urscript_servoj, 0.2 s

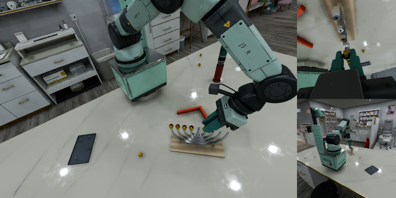R joints -3 58 16 81 -30 74 -14, 477 18 908, -36 -38 -85, 73 -69 0, 17. Camera 637 -253 1330, -67 29 -68, 51 84 -15
servoj([-0.0605, 1.0040, 0.2836, 1.4144, -0.5293, 1.2971, -0.2453])
rq_move(208)

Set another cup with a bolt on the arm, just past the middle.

servoj([-0.0627, 1.0147, 0.2802, 1.4164, -0.5341, 1.2844, -0.2438])
rq_move(217)
